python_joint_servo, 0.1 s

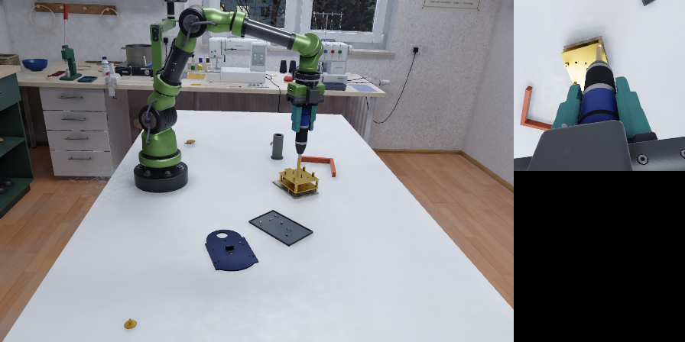R joints 29 21 21 85 -35 91 33, 425 -102 230, 0 -1 -100, -93 -38 1, 35. Camera 222 -1189 571, 7 91 -41, 100 -5 4
arm.servo_j([0.502, 0.360, 0.360, 1.480, -0.606, 1.583, 0.584])
arm.gripper.move(0.035)

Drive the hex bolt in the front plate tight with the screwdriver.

arm.servo_j([0.503, 0.345, 0.356, 1.455, -0.620, 1.632, 0.554])
arm.gripper.move(0.000)
